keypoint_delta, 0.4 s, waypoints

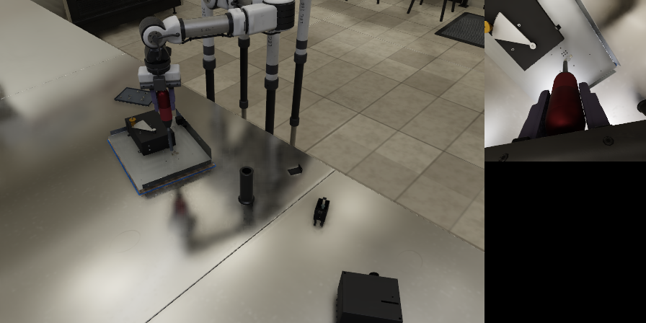R -228 651 1029, 1 100 2, 99 -1 11, 36. Base. Camera 856, 0 64 77, 100 0 0

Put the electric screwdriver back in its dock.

R499487500538499504467499496 B500499500
